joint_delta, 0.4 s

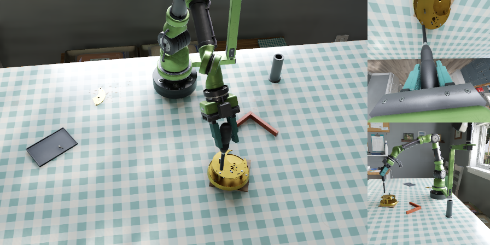R joints -37 10 -31 105 8 38 -30, 484 101 1000, 55 16 -82, -28 96 0, 39. Camera 1229 -98 1974, -64 7 -76, 11 99 0

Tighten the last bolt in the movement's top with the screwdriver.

R500498498501497499505490
